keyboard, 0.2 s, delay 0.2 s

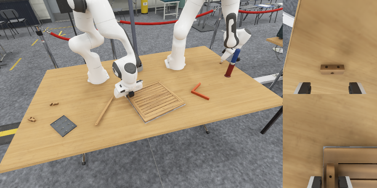R -126 671 774, -16 94 29, 88 0 48, 24. L 731 663 1216, -24 94 24, -72 0 -70, 55. Camera 1467, -3 65 76, 100 5 0

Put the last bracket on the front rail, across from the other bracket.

R> a1 r13 x2 L> a1 f10 s1
